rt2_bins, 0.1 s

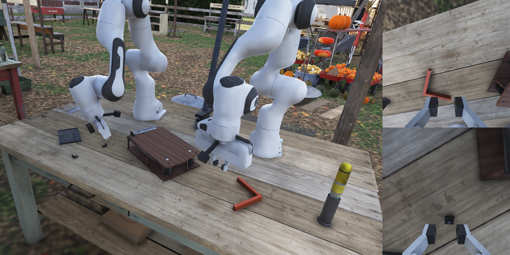R 457 -303 59, -30 17 -94, 49 87 0, 30. L 560 300 176, 0 1 -100, -26 -97 0, 24. Camera 1263 511 648, -82 -38 -43, -45 89 8

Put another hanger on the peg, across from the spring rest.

0 129 130 123 128 128 128 161 128 128 128 128 128 128 179
